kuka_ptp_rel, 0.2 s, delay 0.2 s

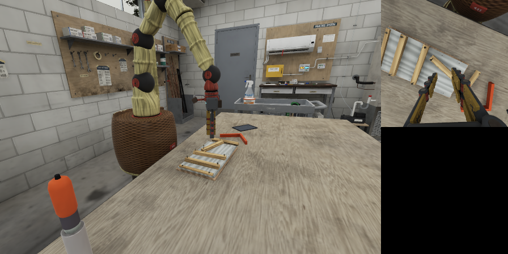R joints 5 8 28 116 0 28 -28, 458 -39 857, 0 0 -100, -39 92 0, 40. Torso joints 174. Base. Camera 712 -817 1141, -41 86 -29, 91 42 -3

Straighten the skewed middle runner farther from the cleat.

PTP_REL {A1 -0.60, A2 0.82, A3 0.46, A4 -0.50, A5 -0.13, A6 -0.77, A7 -13.66}
